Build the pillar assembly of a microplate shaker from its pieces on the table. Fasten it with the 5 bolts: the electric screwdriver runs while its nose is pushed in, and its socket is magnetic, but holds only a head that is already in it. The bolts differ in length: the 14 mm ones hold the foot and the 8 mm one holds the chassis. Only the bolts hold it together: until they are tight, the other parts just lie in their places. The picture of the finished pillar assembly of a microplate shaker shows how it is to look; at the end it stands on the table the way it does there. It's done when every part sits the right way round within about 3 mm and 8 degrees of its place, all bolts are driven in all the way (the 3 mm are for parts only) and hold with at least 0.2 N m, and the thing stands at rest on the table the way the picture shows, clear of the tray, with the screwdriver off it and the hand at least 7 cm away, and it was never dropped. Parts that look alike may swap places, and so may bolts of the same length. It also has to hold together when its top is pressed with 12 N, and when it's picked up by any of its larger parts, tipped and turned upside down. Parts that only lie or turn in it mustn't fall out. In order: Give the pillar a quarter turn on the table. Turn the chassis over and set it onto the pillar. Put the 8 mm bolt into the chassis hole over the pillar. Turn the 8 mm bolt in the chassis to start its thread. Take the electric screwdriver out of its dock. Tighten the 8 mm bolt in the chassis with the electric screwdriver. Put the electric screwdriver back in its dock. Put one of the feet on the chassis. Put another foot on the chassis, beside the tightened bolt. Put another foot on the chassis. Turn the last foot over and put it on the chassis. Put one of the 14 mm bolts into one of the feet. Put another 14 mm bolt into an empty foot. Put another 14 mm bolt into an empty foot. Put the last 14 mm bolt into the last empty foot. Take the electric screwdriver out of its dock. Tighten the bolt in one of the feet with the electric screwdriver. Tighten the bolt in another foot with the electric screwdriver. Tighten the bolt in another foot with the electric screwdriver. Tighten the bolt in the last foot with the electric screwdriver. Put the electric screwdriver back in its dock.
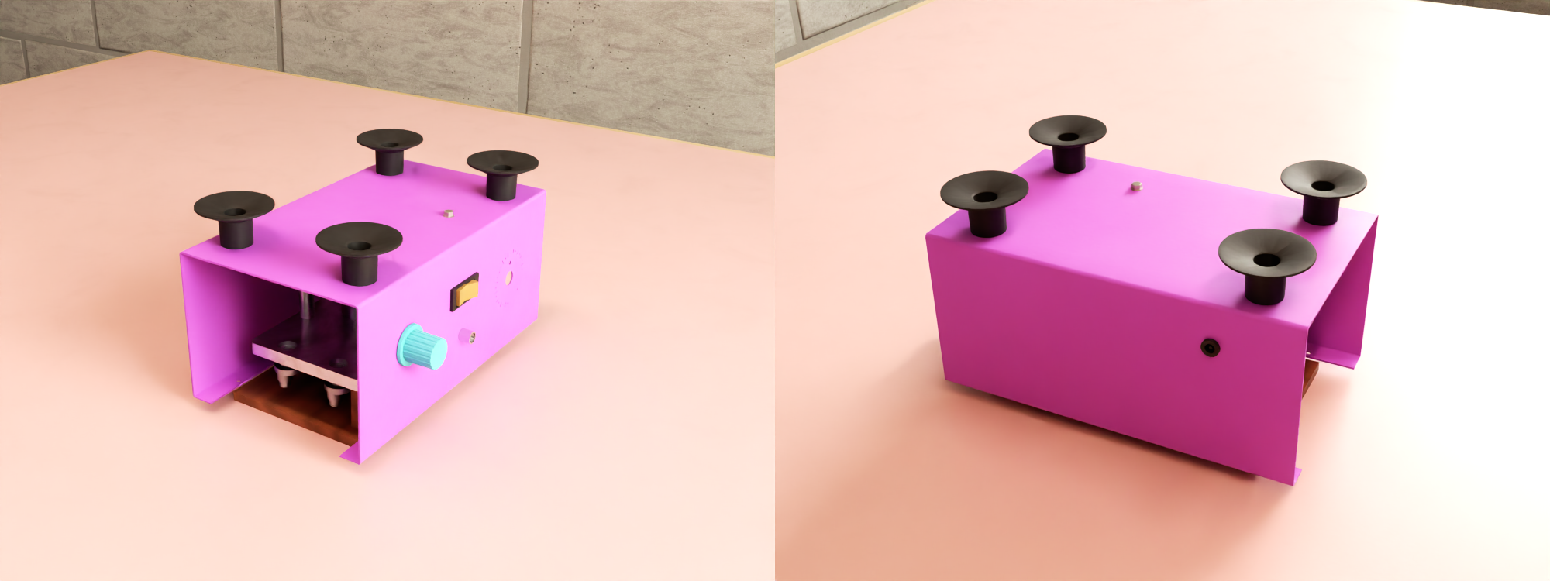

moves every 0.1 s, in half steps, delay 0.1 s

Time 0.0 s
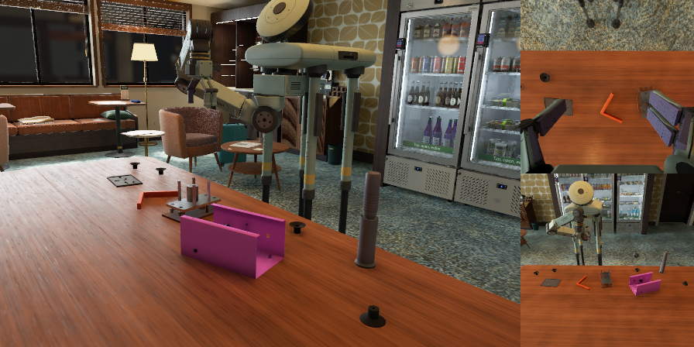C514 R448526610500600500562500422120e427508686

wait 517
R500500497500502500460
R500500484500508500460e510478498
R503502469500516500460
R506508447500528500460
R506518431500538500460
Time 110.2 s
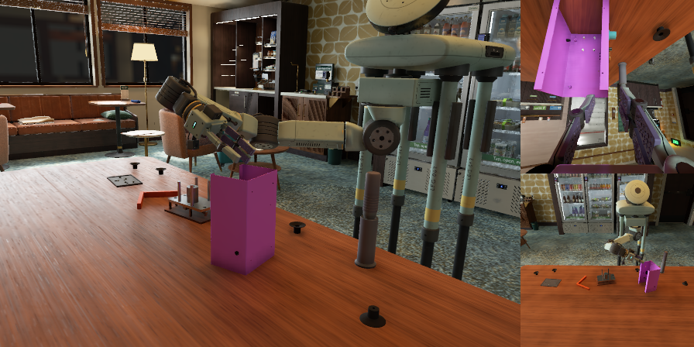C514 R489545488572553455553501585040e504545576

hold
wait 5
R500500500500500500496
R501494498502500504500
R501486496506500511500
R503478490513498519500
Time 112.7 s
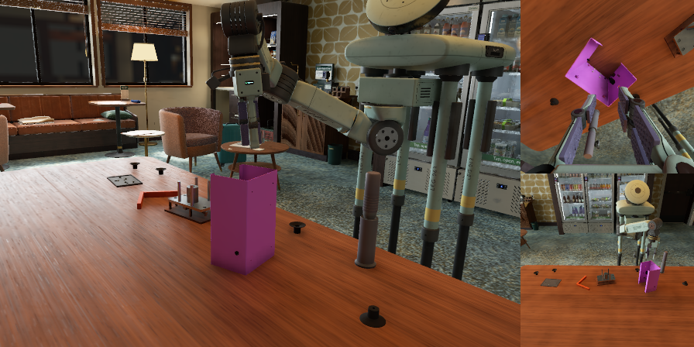C514 R497533471510599502480500598036e513506551

R513500479497448510500
R513502479496448507500
R513504479496448505500
R513508482497448503500
R512514484499452502500
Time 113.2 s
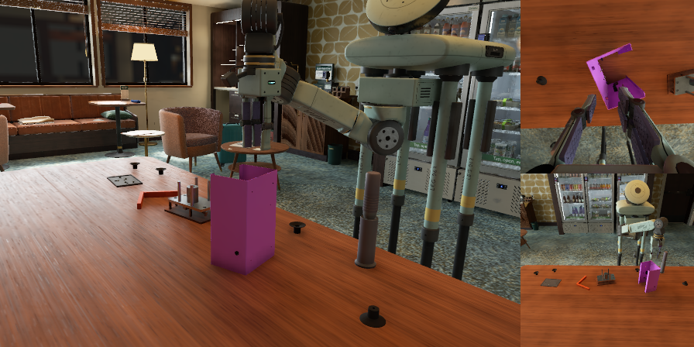C514 R500533466501600501437500578036e514506548

R512518484499460502500
R509520487499470502500
R506518490499480502500
R502512494500490500500
hold
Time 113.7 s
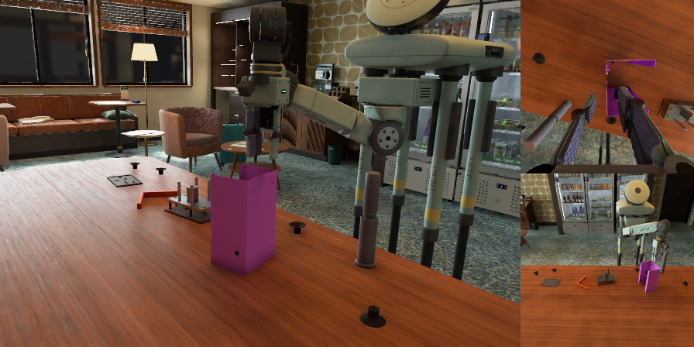C514 R503538462499600500415499553036e513509546

hold
hold
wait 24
R500508500
R502518501
R500532503
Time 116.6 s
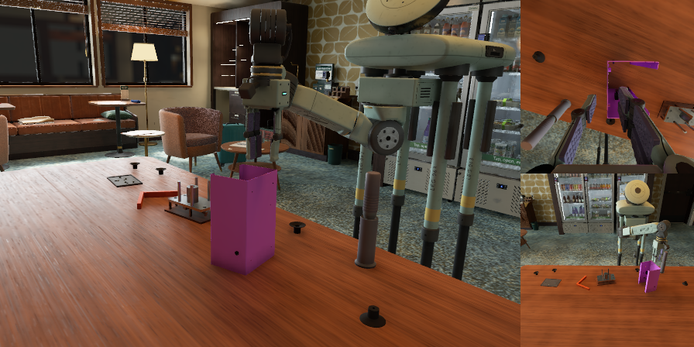C514 R503539462499600500415499552036e513510545

R499540502498500499500
R500550500
R500552500
R499554502
R499550502
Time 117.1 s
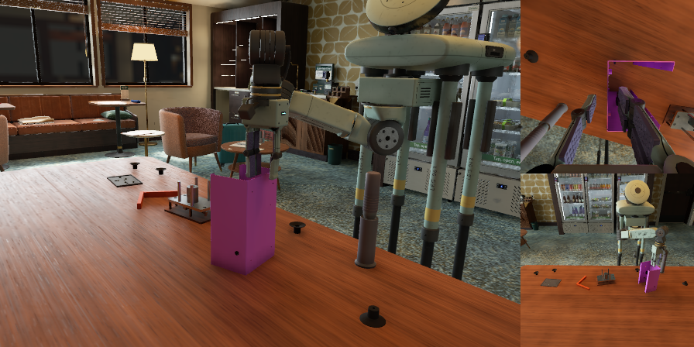C514 R503549462500600500415500552036e510515548

R500544500
R500532500
R500520500
R500512500
R500506500
